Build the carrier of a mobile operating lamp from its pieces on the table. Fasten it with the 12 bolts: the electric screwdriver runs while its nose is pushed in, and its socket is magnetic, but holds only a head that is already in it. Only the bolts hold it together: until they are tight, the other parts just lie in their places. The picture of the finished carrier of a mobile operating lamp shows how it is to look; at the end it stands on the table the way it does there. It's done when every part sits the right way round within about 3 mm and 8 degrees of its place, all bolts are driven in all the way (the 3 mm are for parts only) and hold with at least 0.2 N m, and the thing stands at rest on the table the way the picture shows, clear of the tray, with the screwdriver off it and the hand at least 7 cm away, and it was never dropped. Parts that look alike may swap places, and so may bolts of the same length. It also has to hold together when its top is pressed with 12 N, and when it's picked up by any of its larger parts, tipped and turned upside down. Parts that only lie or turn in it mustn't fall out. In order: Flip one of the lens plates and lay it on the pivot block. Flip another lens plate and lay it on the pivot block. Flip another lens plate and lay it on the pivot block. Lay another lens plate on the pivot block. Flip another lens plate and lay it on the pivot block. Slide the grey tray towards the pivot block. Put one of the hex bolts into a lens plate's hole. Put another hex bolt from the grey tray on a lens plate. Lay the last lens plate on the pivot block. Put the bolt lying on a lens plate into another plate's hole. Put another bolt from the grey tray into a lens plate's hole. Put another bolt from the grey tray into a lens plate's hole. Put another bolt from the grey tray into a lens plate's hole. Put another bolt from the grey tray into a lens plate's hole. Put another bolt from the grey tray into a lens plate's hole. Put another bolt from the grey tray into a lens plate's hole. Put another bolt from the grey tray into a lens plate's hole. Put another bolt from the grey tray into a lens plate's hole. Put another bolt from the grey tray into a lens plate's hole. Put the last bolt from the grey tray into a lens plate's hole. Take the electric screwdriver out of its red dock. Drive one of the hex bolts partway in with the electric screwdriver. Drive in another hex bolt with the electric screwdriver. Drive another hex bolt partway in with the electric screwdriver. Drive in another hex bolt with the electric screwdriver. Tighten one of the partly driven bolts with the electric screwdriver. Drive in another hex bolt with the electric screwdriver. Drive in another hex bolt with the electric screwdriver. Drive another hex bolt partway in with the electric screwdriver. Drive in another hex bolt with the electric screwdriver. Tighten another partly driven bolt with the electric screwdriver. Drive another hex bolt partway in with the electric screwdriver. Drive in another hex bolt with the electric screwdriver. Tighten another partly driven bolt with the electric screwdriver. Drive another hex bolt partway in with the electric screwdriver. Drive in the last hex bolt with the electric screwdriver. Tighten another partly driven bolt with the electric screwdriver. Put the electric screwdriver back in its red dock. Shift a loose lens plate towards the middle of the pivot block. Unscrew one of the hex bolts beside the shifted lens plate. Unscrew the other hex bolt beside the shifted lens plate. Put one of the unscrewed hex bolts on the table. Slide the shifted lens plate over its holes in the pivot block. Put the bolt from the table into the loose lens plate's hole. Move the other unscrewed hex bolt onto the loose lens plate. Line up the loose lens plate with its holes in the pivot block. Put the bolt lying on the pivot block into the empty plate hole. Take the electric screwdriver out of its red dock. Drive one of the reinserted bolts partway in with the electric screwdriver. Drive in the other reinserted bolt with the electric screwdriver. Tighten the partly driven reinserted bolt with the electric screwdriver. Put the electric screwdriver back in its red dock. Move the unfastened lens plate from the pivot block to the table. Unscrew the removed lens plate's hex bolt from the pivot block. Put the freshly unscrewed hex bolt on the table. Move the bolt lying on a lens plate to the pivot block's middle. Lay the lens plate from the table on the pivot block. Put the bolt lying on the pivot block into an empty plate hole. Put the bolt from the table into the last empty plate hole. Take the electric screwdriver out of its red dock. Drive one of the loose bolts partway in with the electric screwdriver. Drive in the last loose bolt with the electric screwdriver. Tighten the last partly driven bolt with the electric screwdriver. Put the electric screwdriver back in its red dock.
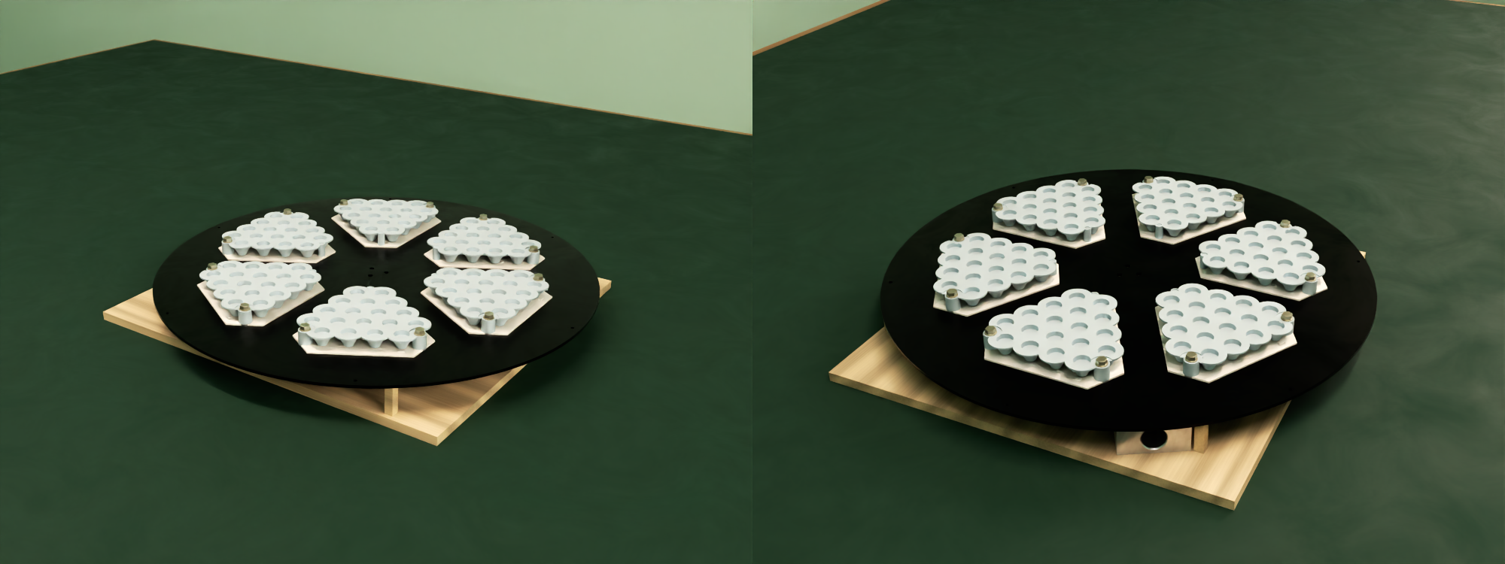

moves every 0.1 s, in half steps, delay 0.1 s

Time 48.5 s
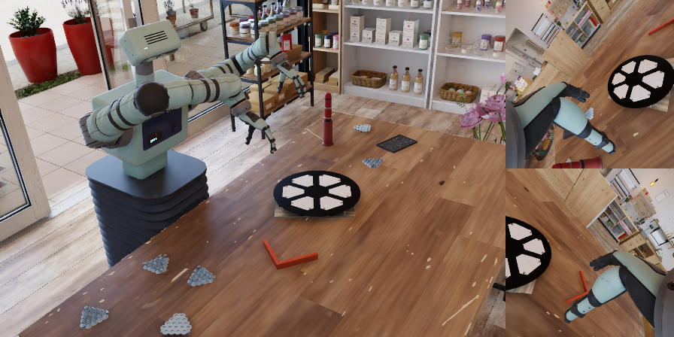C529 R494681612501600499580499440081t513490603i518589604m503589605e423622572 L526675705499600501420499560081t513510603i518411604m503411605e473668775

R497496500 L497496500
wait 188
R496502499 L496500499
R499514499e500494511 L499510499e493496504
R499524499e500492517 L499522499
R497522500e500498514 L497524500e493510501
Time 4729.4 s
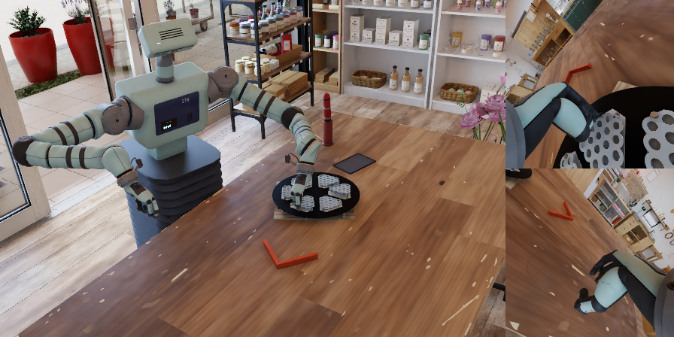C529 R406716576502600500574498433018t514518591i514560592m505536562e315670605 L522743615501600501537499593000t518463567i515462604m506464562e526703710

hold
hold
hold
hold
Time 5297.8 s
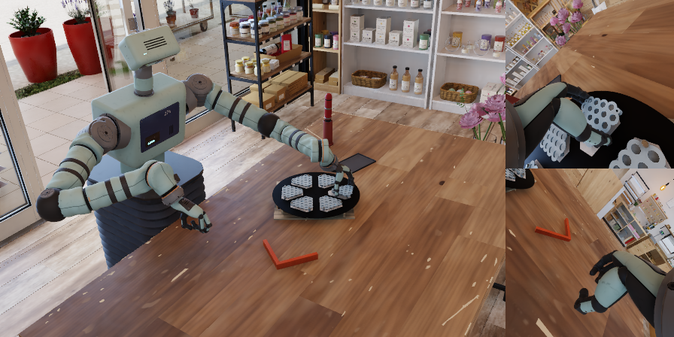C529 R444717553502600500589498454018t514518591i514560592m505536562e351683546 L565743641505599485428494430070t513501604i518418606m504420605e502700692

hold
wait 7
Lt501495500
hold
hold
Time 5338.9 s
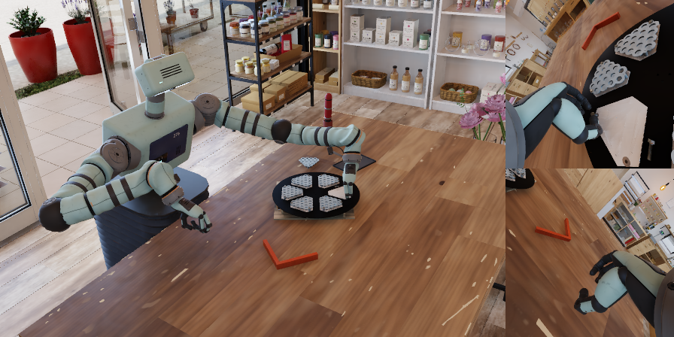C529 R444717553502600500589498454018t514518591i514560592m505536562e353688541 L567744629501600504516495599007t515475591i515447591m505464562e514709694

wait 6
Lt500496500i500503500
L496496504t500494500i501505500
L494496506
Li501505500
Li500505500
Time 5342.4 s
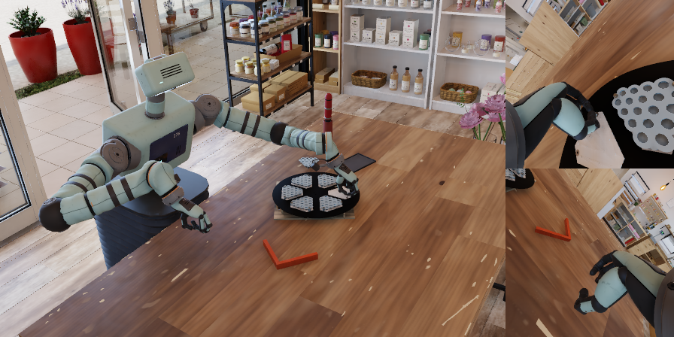C529 R444717553502600500589498454018t514518591i514560592m505536562e353688541 L568744632496600502408495538000t515466590i516453592m506463554e512717705

L496496501501448499500
L496496501501450499500
L496498501500450500500
L496498501500448500500
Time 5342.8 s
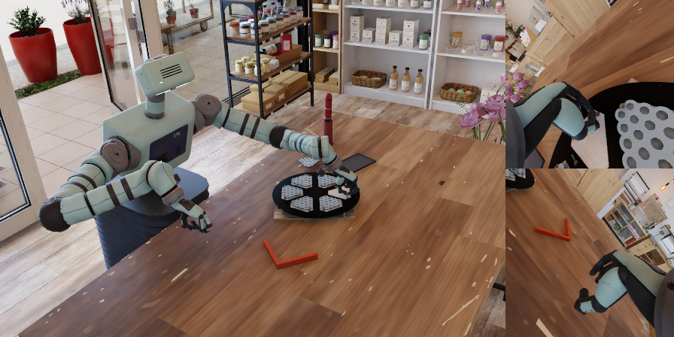C529 R444717553502600500589498454018t514518591i514560592m505536562e353688541 L567744633495600501400495500000t515467590i516453591m506463554e511717698

L494498500501448499500
L494498500501450499500
L494498500500450500500
L494496500500448500500
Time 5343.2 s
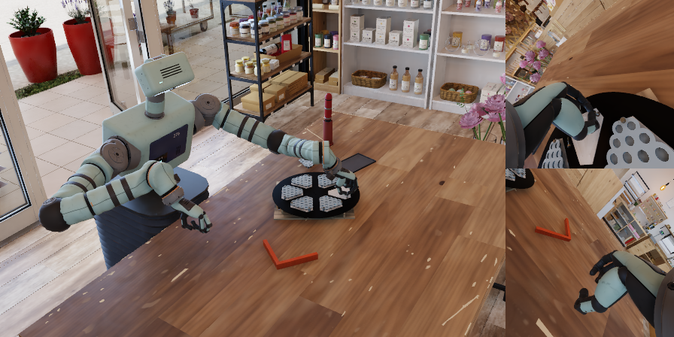C529 R444717553502600500589498454018t514518591i514560592m505536562e353688541 L566744633495600499408495462000t515467591i516454591m506463554e509718688

L496496499501448499500
L494498500501452499500t501497498
L494498500501460499500
L496496501500470500500
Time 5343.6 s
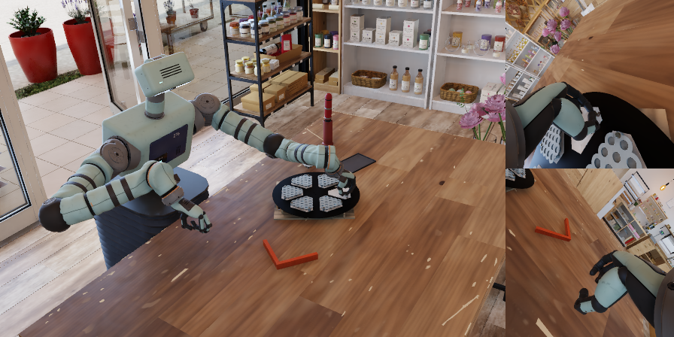C529 R444717553502600500589498454018t514518591i514560592m505536562e353688541 L566744633497600498427496432000t515467591i516454591m506463554e506715677

L496496501500484500500
hold
hold
hold
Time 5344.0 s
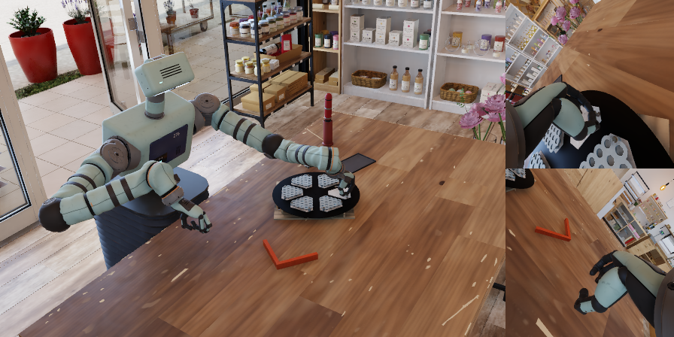C529 R444717553502600500589498454018t514518591i514560592m505536562e353688541 L565744633497600497432496427000t515467590i516454591m506463554e505714675

hold
hold
hold
Lt500498499i500502499
Lt500499500i500501500
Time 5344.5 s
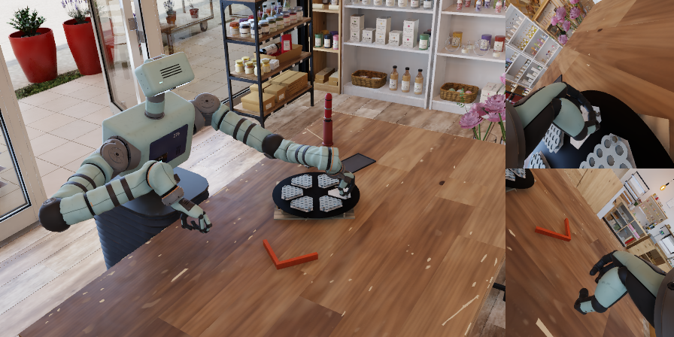C529 R444717553502600500589498454018t514518591i514560592m505536562e353688541 L565744633497600498432496427000t515467590i516454591m506463554e505714675

Lt500501500i500499500
Lt500502500i500498500
Lt500503500i500497500
Lt500505500i499496500m500500501
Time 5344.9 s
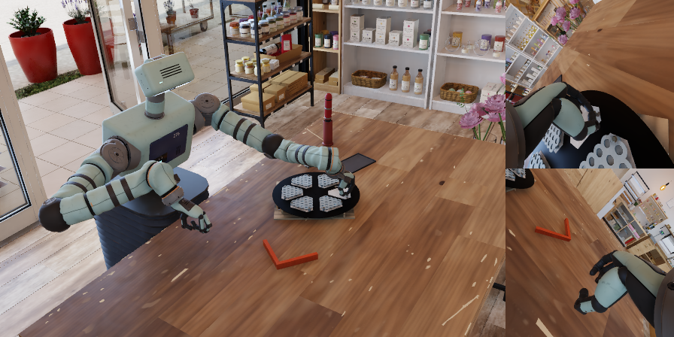C529 R444717553502600500589498454018t514518591i514560592m505536562e353688541 L565744633497600498432496427000t515468591i516453591m506463554e505714674

Lt500506500i499494500m500501504
Lm500501506
Lm500501506
Lm500500505
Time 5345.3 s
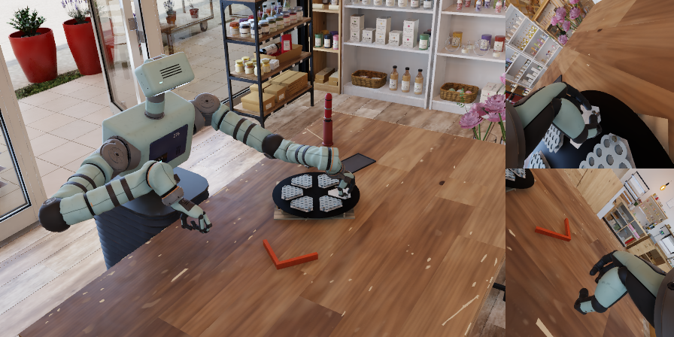C529 R444717553502600500589498454018t514518591i514560592m505536562e353688541 L565744633497600498432496427006t515474590i515447591m506464558e505714674

Lt500501500
hold
hold
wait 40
L497496503500502500500
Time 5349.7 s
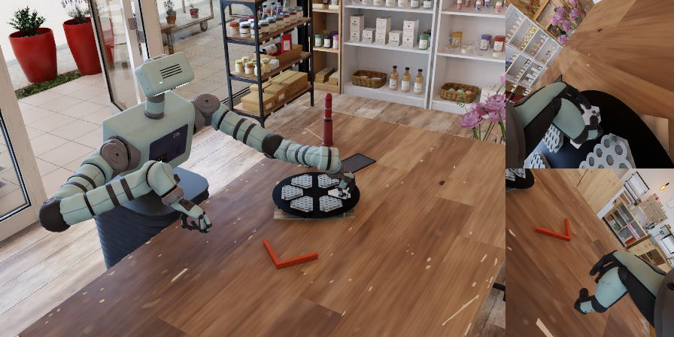C529 R444717553502600500589498454018t514518591i514560592m505536562e353688541 L565744633497600498432496427007t515475590i515446592m506464562e505714674

L499496504500516500500
L499496504500532500500
L499498504500548500500
L499496504499564501500e523512567
